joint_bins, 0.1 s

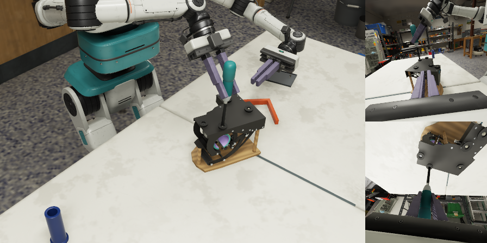R joints 112 10 -102 92 -115 80 -89, 598 -4 288, 70 -7 -71, 9 100 -1, 29. L joints 33 57 -37 76 145 -73 87, 502 230 179, 17 -97 -16, -99 -17 0, 8. Torso joints 331. Base. Camera 1258 -737 971, -59 51 -63, 64 77 2

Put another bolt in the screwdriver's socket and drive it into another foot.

128 128 128 128 128 128 128 0 128 128 128 128 128 128 128 18 128 128 128 128
